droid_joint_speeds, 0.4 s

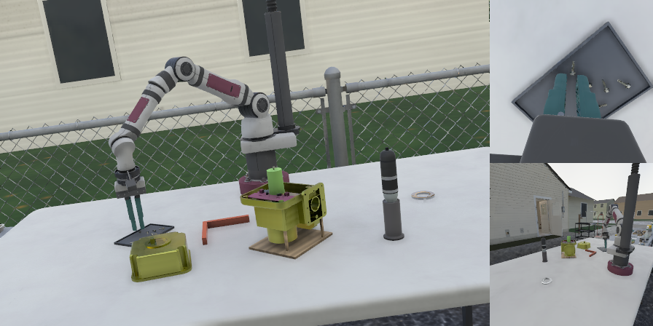R joints 51 54 80 -23 57 108, 282 -379 790, -11 -2 -99, -19 98 0, 10. Camera 1689 -28 1258, -97 -2 -23, 2 99 -14

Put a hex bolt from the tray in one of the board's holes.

[0.00, 0.06, 0.01, 0.01, -0.08, 0.02, 0.87]
